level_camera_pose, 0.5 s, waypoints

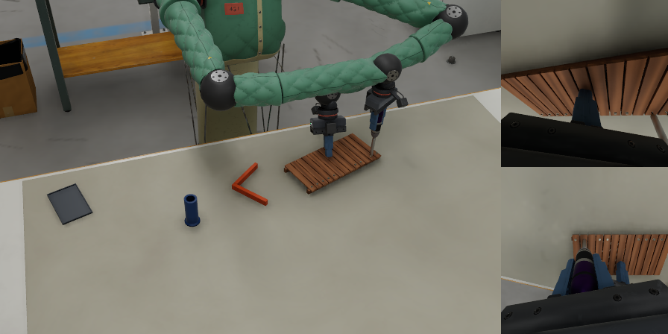R 412 1192 1504, 0 100 -1, -67 0 -74, 29. L 270 1320 1504, 7 90 -42, 99 0 15, 0. Base. Camera 1357, 0 68 74, 100 -1 0
R603798626500600499433500426029 L568830626507590458599500515000 B500500500

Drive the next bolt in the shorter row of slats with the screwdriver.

R603799626500600500433500426019 L568831626507591458599500515000
